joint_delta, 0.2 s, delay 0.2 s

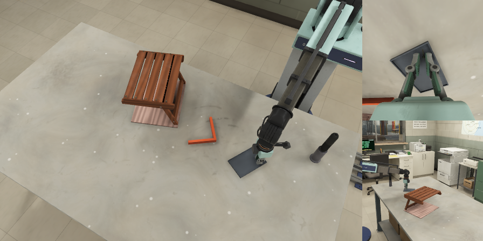R joints 4 77 117 117 1 -78 -130, 717 -37 19, -2 3 -100, 81 58 0, 12. Torso joints 675. Base. Camera 1379 -60 1177, -48 -27 -83, -50 87 0

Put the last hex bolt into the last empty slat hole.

R500500500500500500500488 B500500500
